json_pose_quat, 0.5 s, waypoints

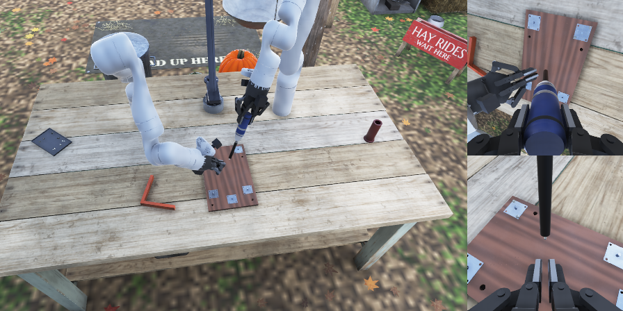R 419 -21 848, -35 61 -71, 87 50 0, 7. L 359 82 1026, 18 -31 -93, -19 92 -34, 34. Camera 1171 -114 1844, -61 12 -78, 15 99 3
{"right": {"position": [0.419, -0.021, 0.848], "rotation": [0.328, -0.465, -0.800, -0.192], "gripper": 0.007}, "left": {"position": [0.359, 0.082, 1.026], "rotation": [0.075, -0.109, 0.977, -0.167], "gripper": 0.034}}

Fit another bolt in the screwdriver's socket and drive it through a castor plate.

{"right": {"position": [0.401, -0.214, 0.861], "rotation": [0.303, -0.564, -0.758, -0.120], "gripper": 0.008}, "left": {"position": [0.309, 0.012, 1.021], "rotation": [0.016, -0.375, 0.923, -0.088], "gripper": 0.000}}
